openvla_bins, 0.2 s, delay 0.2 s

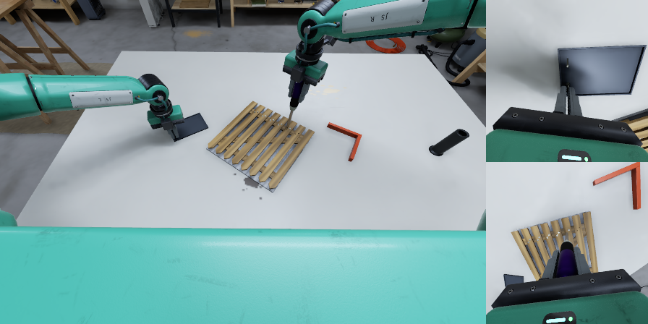R 175 -217 623, 1 52 86, 76 55 -34, 29. L -268 -107 749, 0 52 85, 96 -25 15, 4. Base. Camera 607, 0 -52 -86

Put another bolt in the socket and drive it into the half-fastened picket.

127 128 129 128 128 128 0 127 125 130 128 128 128 17 128 128 128
